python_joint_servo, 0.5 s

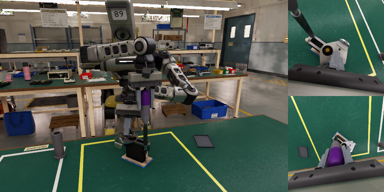R joints 100 -9 -88 41 -84 97 41, 529 58 1011, 0 1 -100, 18 -98 -1, 36. L joints 57 19 -75 112 -152 88 65, 453 -13 865, 57 -17 -80, -28 -96 0, 0. Torso joints 376. Base. Camera 1174 -16 1234, -95 10 -28, 11 99 -1
right.servo_j([1.742, -0.166, -1.535, 0.720, -1.463, 1.694, 0.719])
right.gripper.move(0.036)
left.servo_j([0.987, 0.334, -1.308, 1.948, -2.656, 1.543, 1.135])
left.gripper.move(0.000)
torso.move(0.376)
base.move(0.000, 0.000, 0.000)

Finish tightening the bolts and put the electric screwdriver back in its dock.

right.servo_j([1.755, -0.175, -1.531, 0.698, -1.459, 1.709, 0.707])
right.gripper.move(0.026)
left.servo_j([0.981, 0.334, -1.314, 1.933, -2.650, 1.541, 1.132])
